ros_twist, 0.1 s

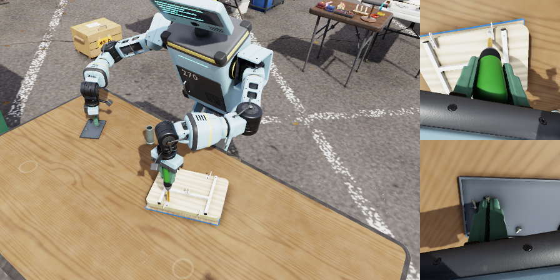R 443 -399 15, 0 0 -100, 65 76 0, 3. L 618 248 191, -1 0 -100, 2 -100 0, 33. Base. Camera 1232 803 1094, -64 -40 -65, -58 81 7

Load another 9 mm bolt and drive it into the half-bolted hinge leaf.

right_twist: {linear: {x: 0.000, y: 0.000, z: 0.000}, angular: {x: 0.00, y: 0.00, z: 0.00}}
right_gripper: {position: 0.006}
left_twist: {linear: {x: 0.000, y: 0.001, z: -0.009}, angular: {x: 0.00, y: 0.00, z: 0.00}}
left_gripper: {position: 0.023}
cmd_vel: {linear: {x: 0.000, y: 0.000}, angular: {z: 0.00}}
